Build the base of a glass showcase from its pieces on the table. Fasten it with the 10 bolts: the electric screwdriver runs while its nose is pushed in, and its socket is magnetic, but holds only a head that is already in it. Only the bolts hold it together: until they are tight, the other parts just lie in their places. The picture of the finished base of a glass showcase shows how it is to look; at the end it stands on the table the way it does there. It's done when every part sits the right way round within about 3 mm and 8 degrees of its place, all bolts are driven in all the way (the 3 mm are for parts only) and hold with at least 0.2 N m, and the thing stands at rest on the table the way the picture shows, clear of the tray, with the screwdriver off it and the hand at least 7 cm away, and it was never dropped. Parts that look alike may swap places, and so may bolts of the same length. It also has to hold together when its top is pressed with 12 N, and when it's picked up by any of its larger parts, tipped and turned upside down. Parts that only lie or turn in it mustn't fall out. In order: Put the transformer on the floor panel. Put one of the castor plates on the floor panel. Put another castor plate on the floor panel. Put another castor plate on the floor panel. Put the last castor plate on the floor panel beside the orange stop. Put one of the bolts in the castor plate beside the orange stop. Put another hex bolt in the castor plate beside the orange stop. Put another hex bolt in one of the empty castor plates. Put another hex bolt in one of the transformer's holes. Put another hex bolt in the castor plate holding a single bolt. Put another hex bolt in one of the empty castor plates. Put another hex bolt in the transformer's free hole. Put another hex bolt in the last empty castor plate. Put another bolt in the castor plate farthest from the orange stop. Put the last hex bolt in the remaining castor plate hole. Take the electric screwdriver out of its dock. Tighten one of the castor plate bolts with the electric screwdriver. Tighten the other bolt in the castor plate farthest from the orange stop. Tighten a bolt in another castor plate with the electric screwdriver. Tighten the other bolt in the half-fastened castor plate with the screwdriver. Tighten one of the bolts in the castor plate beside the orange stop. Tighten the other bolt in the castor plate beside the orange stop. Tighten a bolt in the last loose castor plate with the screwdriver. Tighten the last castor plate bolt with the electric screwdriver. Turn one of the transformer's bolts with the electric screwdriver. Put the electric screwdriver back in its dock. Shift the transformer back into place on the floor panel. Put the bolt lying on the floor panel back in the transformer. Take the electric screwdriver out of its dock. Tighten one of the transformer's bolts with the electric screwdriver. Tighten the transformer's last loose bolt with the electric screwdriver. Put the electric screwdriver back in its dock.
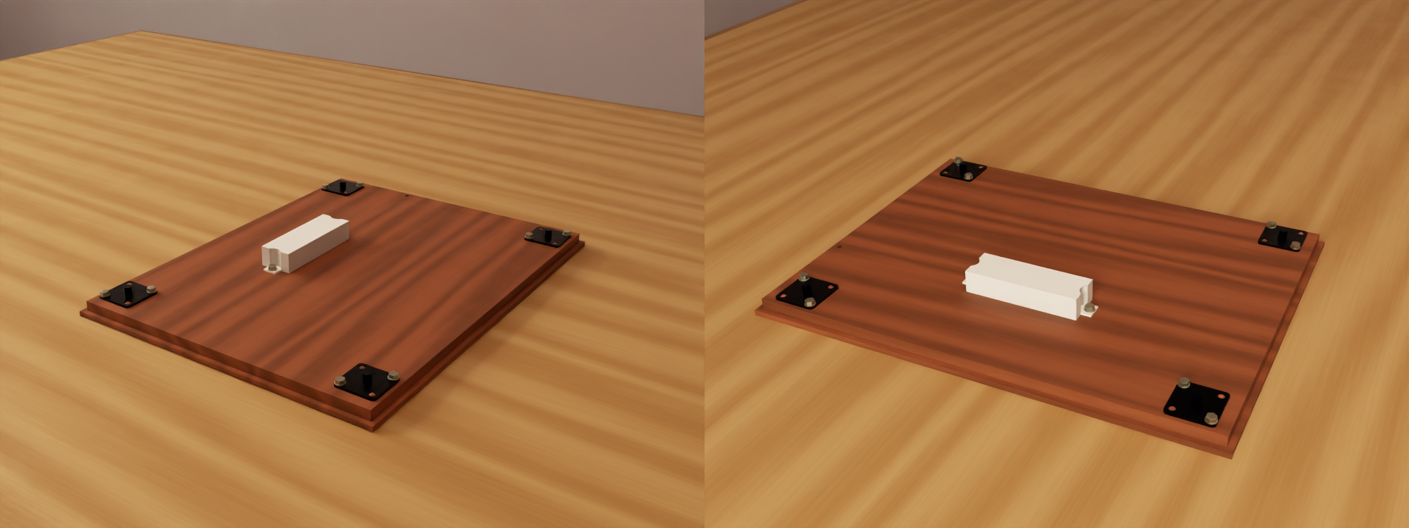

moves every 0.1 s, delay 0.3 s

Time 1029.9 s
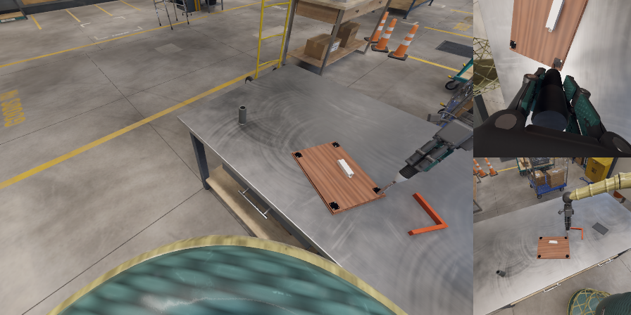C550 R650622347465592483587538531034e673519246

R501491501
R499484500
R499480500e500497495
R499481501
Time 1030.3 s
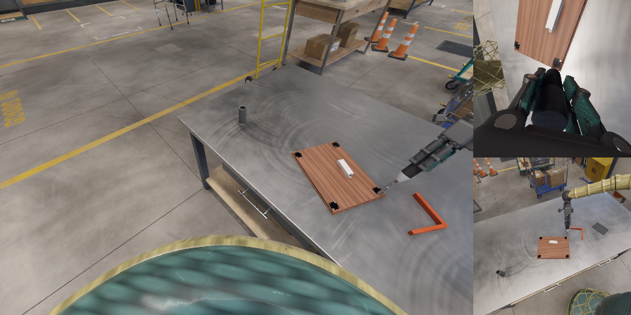C550 R654623348458589481584546529034e674524249

R496486505500500499500
R491491511500500498500
R485493520501500496500
R479493529502500494500
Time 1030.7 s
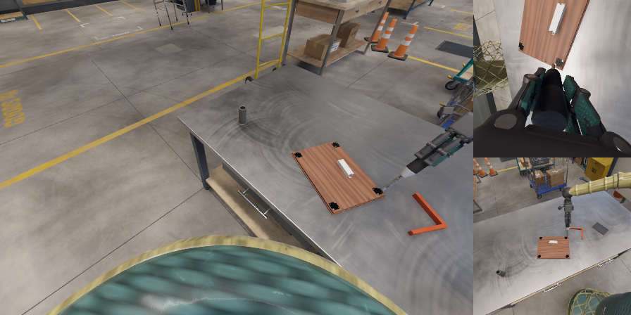C550 R654617349459589481584545529034e674522247

R473493537503500492500
R468493542504500491500e476480538
R466493544504500490500
R467493544504501490500
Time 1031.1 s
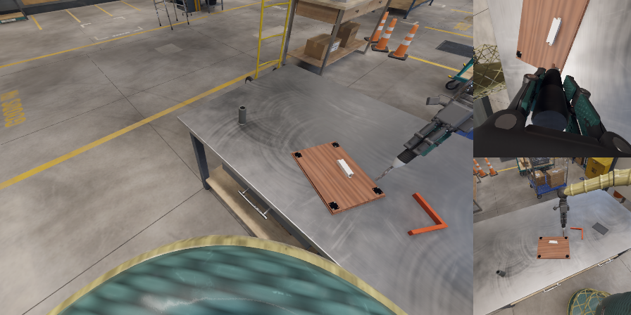C550 R646614359465592483587539530034e669516255

R467494545504501490500
R467496546504500490500e466485542
R467498545504500490500
R468502544505500491500
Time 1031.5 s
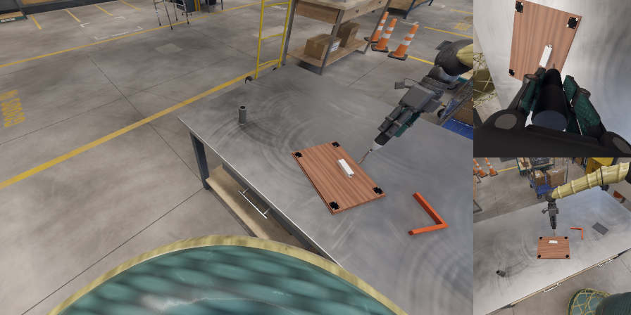C550 R633612378479597488592524531034e657506273

R471503539504500492500
R478504530503500493500
R486502520502500495500
R493500510
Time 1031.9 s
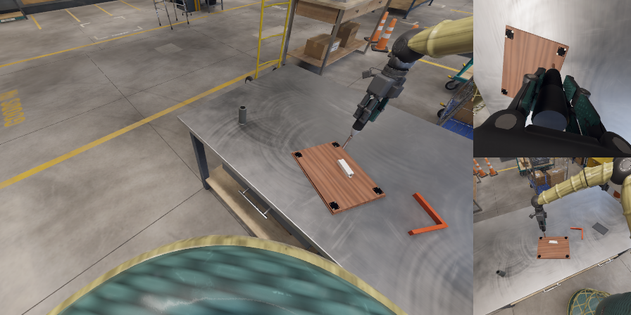C550 R619613397493600493594509533034e641501292

R498498504501500499500
R500498501501500500500
hold
hold
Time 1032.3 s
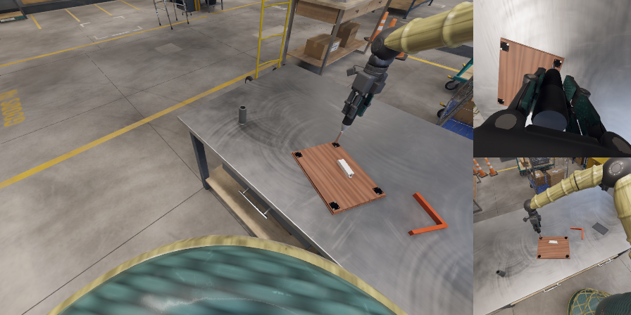C550 R614614404499600495595503533034e631500302

R499498499
hold
hold
hold
hold
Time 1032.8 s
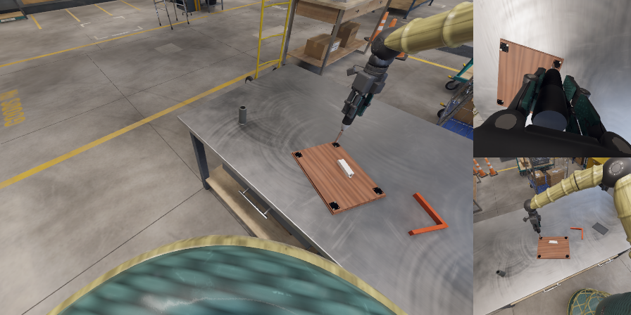C550 R614614405499600495595502533034e631500302

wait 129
R500498499
hold
R501498497
R501498496
R501499495e505501496
